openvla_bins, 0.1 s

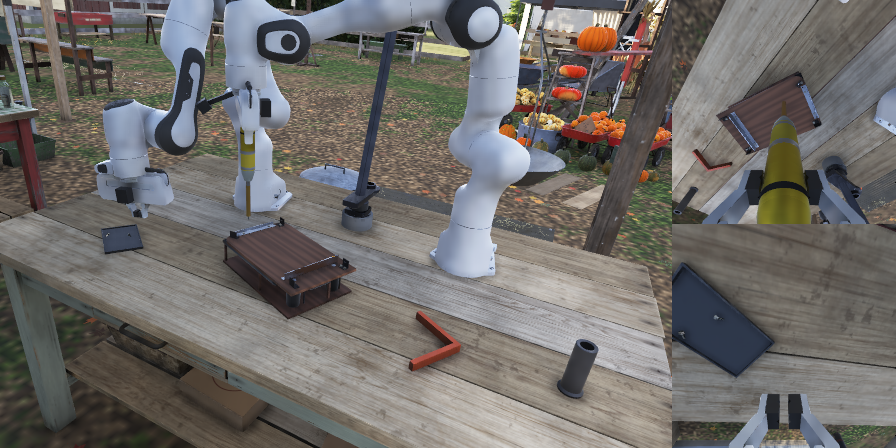R -516 -30 1209, 0 92 40, 96 10 -25, 7. L -203 -203 1056, -6 90 43, -25 -43 87, 34. Camera 648, 8 -90 -43

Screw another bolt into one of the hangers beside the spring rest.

121 127 136 130 100 120 27 120 131 135 128 128 128 0
